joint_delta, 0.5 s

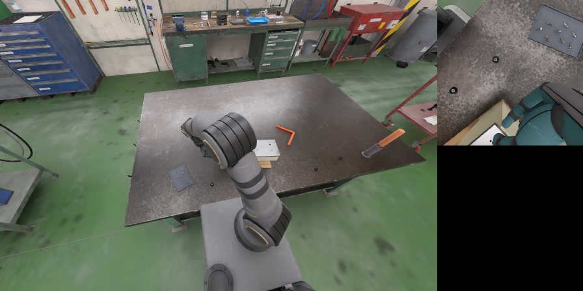R joints -39 28 -15 107 -14 57 -51, 396 70 944, -9 -85 -52, 6 52 -85, 4, tips 13 27 103, 14 50 103, 6 37 60. Torso joints 588. Base. Camera 12 145 1551, 58 -12 -80, -20 -98 0

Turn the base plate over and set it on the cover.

R667379549623703364260496t500504500i500496500m500500496 B500500500
